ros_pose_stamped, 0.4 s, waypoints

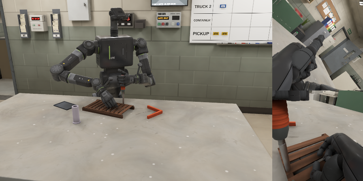R 509 -153 25, 26 51 -82, 97 -16 20, 5, tips 18 32 106, 18 62 108, 6 43 75, -10 40 66, -21 39 59. L 443 -149 219, -43 -90 7, -90 42 -11, 0, tips 68 -94 80, 22 -38 69, 5 -32 59, -11 -30 59, -28 -40 71. Base. Camera 1906 -591 618, -88 36 -31, 38 92 -1
right_pose: {position: {x: 0.5087, y: -0.1526, z: 0.0253}, orientation: {x: -0.709, y: -0.638, z: -0.280, w: 0.108}}
right_gripper: {position: 0.0053}
right_thumb: {thumb_x: 0.0181, thumb_y: 0.0324, thumb_z: 0.1059}
right_index: {index_x: 0.0182, index_y: 0.0623, index_z: 0.1081}
right_middle: {middle_x: 0.0062, middle_y: 0.0432, middle_z: 0.0746}
right_ring: {ring_x: -0.0096, ring_y: 0.0400, ring_z: 0.0659}
right_little: {little_x: -0.0215, little_y: 0.0393, little_z: 0.0592}
left_pose: {position: {x: 0.4435, y: -0.1491, z: 0.2190}, orientation: {x: 0.330, y: -0.596, z: 0.426, w: 0.595}}
left_gripper: {position: 0.0000}
left_thumb: {thumb_x: 0.0677, thumb_y: -0.0940, thumb_z: 0.0799}
left_index: {index_x: 0.0218, index_y: -0.0383, index_z: 0.0694}
left_middle: {middle_x: 0.0053, middle_y: -0.0322, middle_z: 0.0588}
left_ring: {ring_x: -0.0112, ring_y: -0.0305, ring_z: 0.0587}
left_little: {little_x: -0.0278, little_y: -0.0405, little_z: 0.0711}
base: {forward: 0.0000, left: 0.0000, turn_left: 0.000}

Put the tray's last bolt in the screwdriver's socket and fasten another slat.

right_pose: {position: {x: 0.5081, y: -0.1533, z: 0.0230}, orientation: {x: -0.709, y: -0.638, z: -0.279, w: 0.108}}
right_gripper: {position: 0.0069}
right_thumb: {thumb_x: 0.0171, thumb_y: 0.0314, thumb_z: 0.1069}
right_index: {index_x: 0.0173, index_y: 0.0620, index_z: 0.1080}
right_middle: {middle_x: 0.0061, middle_y: 0.0432, middle_z: 0.0747}
right_little: {little_x: -0.0214, little_y: 0.0393, little_z: 0.0593}
left_pose: {position: {x: 0.4439, y: -0.1480, z: 0.2230}, orientation: {x: 0.332, y: -0.594, z: 0.425, w: 0.597}}
left_thumb: {thumb_x: 0.0648, thumb_y: -0.0953, thumb_z: 0.0801}
left_index: {index_x: 0.0220, index_y: -0.0403, index_z: 0.0645}
left_middle: {middle_x: 0.0052, middle_y: -0.0360, middle_z: 0.0560}
left_ring: {ring_x: -0.0120, ring_y: -0.0326, ring_z: 0.0551}
left_little: {little_x: -0.0279, little_y: -0.0408, little_z: 0.0692}
base: {forward: 0.0001, left: 0.0002, turn_left: 0.000}
